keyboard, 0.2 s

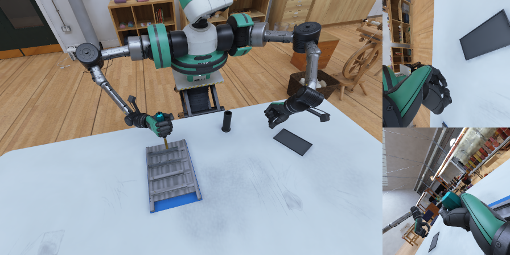R -82 488 531, 99 -6 15, 14 -18 -97, 0, tips 36 66 101, 20 36 70, 6 35 70, -9 30 68, -20 28 67. L 306 570 556, -55 83 -12, -28 -32 -91, 0, tips 18 -37 106, 19 -57 108, 6 -44 74, -10 -40 66, -21 -40 59. Base. Camera 694, -4 71 70, 100 5 0

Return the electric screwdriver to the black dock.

R> a1 r5
